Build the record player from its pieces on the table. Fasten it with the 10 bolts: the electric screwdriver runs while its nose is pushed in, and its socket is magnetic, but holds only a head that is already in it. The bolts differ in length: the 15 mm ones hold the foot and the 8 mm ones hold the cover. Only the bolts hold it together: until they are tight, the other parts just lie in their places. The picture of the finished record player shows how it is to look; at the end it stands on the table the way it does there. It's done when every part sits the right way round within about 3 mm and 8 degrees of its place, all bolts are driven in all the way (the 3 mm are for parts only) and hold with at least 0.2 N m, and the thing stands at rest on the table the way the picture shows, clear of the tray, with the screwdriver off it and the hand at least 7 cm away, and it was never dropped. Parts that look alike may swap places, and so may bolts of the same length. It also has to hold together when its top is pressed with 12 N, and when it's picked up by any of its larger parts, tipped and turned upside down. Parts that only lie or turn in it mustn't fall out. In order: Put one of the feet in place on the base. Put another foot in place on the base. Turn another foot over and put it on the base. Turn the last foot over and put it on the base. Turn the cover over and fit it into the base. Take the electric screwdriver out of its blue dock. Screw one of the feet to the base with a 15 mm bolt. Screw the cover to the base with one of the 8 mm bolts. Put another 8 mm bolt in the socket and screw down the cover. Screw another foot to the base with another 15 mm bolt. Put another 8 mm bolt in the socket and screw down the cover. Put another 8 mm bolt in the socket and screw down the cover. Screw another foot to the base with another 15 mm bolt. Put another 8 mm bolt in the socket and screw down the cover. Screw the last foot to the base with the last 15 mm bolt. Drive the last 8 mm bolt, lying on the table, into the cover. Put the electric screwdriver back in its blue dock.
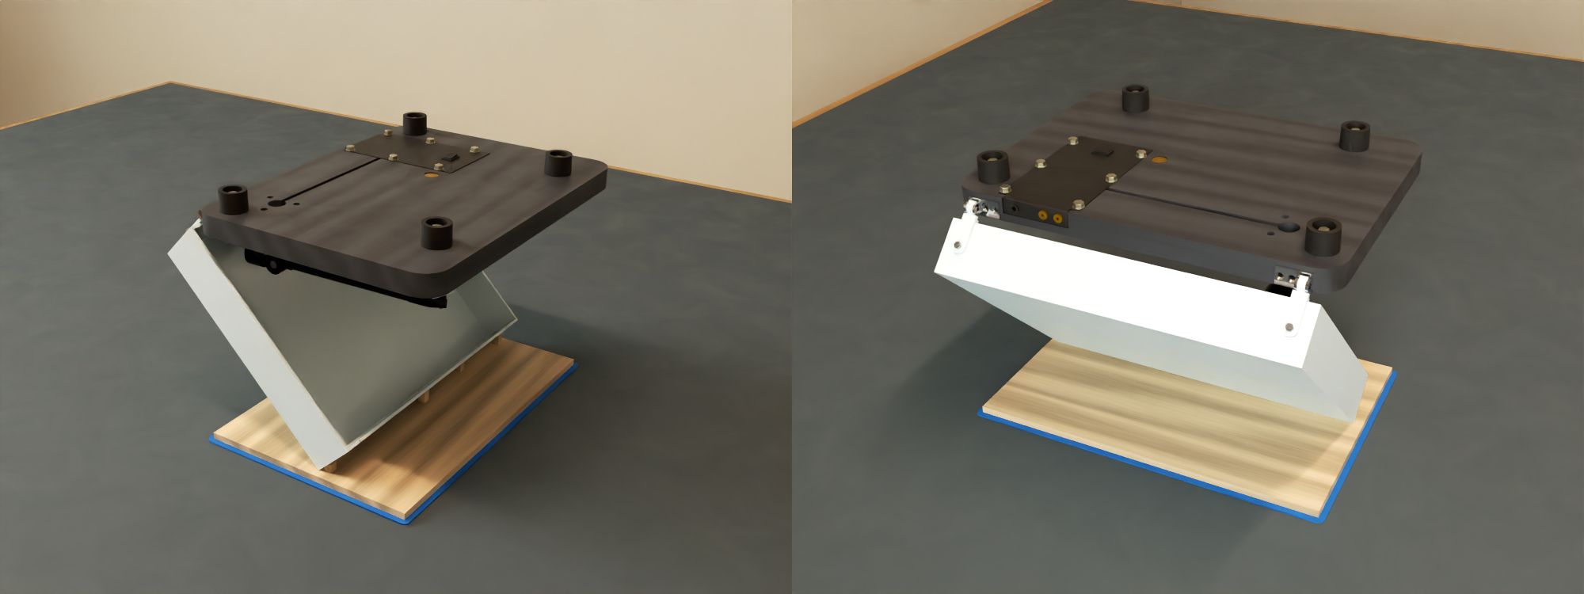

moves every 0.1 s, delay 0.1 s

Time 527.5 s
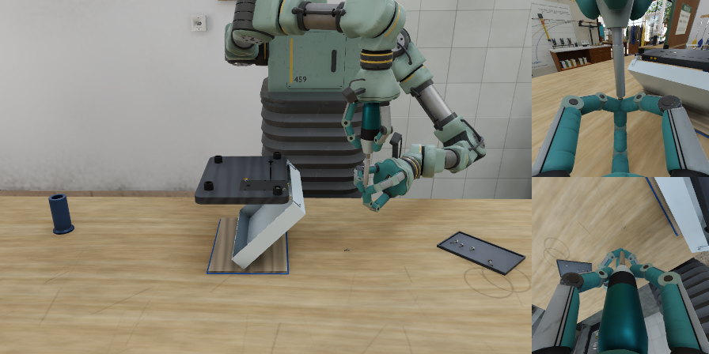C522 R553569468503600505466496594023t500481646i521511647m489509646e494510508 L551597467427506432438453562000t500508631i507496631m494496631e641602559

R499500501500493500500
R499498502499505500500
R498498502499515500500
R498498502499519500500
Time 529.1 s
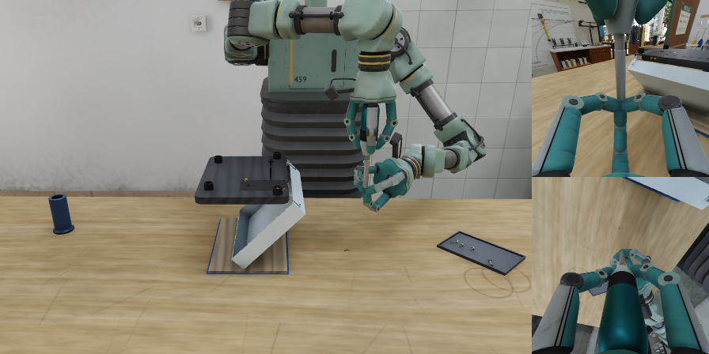C522 R553570468504600500528499596023t500481646i521511647m489509646e490512507 L551597467427506432438453562000t500508631i507496631m494496631e641601559

R498498501500519499500
R499498501500519499500
R499498501500518499500
R498498501500517500500
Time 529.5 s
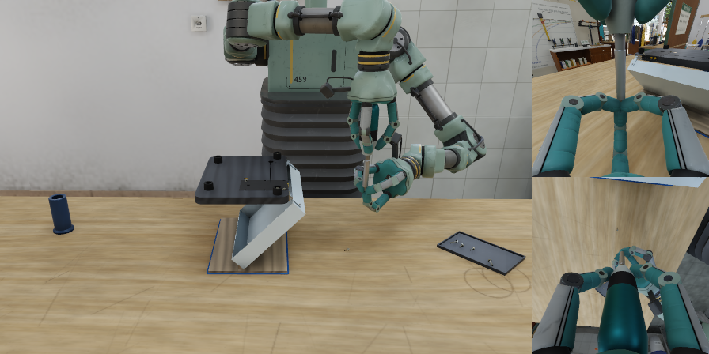C522 R553570468505600498549499587023t500481646i521511647m489509646e490513507 L551597467427506432438453562000t500508631i507496631m494496631e641601559

R498498501501515500500
R498498501501515500500
R498498501501514499500i467480476
R498498501500514499500
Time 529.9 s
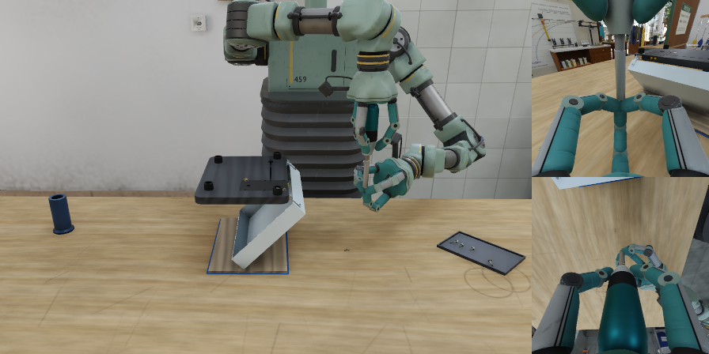C522 R552570467504600498565499576023t500481646i521511647m489509646e490513507 L551597467427506432438453562000t500508631i507496631m494496631e641601559

R498498501500514499500
R498498500501514500500
R498498500501515500500
R498498500501516500500
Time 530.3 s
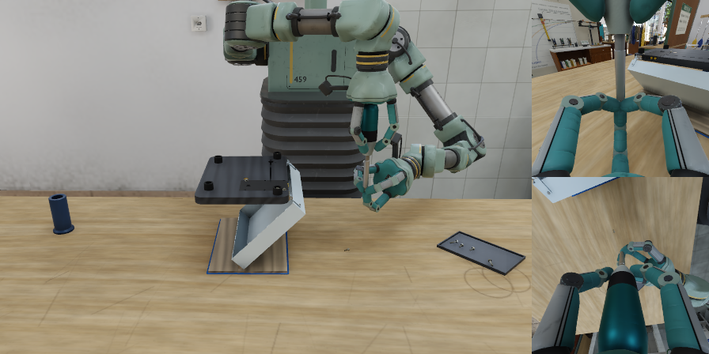C522 R552570467505600498577498564023t500481646i521511647m489509646e490514507 L551597467427506432438453562000t500508631i507496631m494496631e641601559

R497498501501517500500m528482475
R497498501501518499500
R497499501501518499500
R497499501501517499500
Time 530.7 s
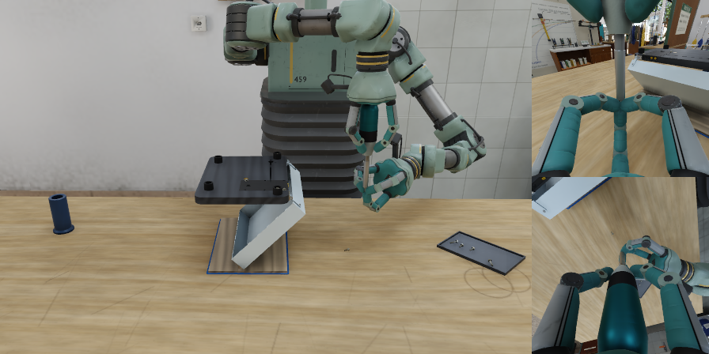C522 R552570467505600498588497547023t500481646i521511647m488509646e489514506 L551597467427506432438453562000t500508631i507496631m494496631e641601559

R497499500502515499500
R496498499503513498500
R496498499503506497500
R496498499502497497500
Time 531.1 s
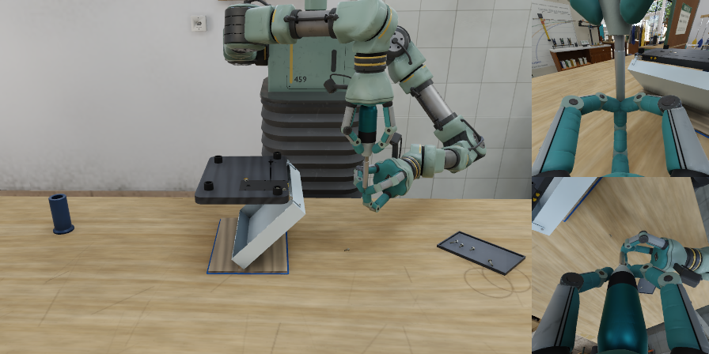C522 R551570466506600500595494530023t500481646i521511647m488509646e488515506 L551597467427506432438453562000t500508631i507496631m494496631e641601559

R497499500501490497500
R497499500501488498500
R498498501500490499500
R498498501500495499500
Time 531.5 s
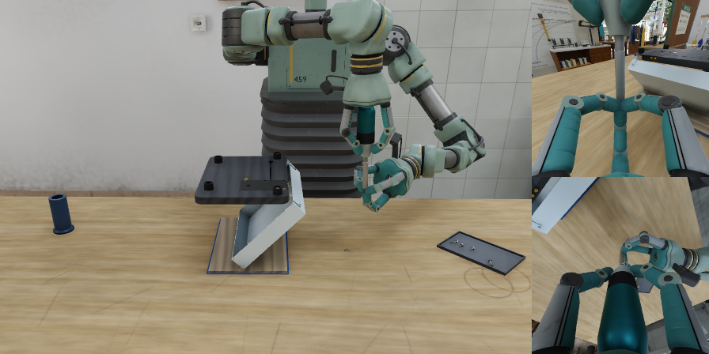C522 R550570465509600503591491540023t500481646i521512647m488509646e487516506 L551597467427506432438453562000t500508631i507496631m494496631e641601559

R499498502 Lt500498499
hold
hold
hold
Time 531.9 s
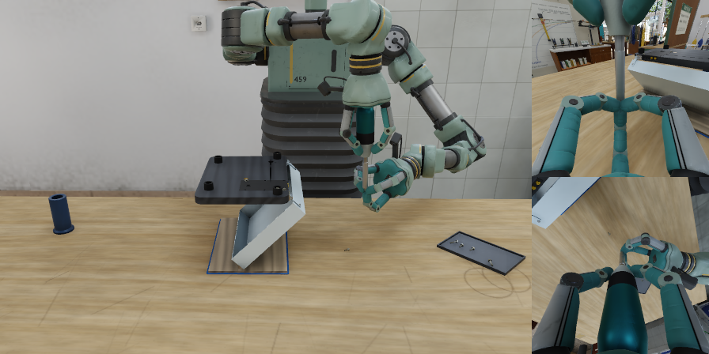C522 R550570465510599503590490542023t500481646i521511647m488509646e487516506 L551597467427506432438453562000t500508631i507496631m494496631e641601559

R499498502500498500500
R498498501500494499500
R498499501500490499500
R497499501500488498500
R497499501500487498500m529483475
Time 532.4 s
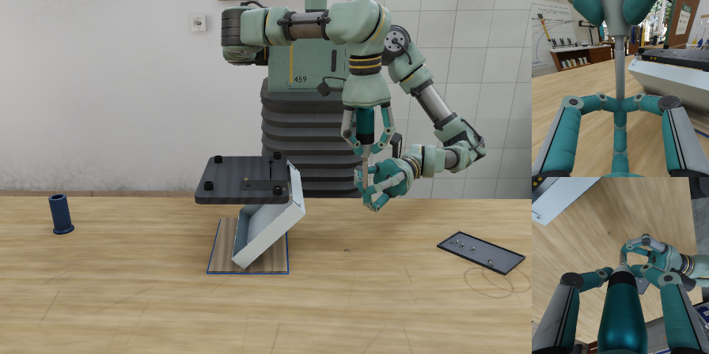C522 R550570465510599504587489548023t500481646i521511647m488509646e487516506 L551597467427506432438453562000t500508631i507496631m494496631e641601559

R498498501500485498500
R498498501499484498500
R499498502499483498500
R499498502499483498500
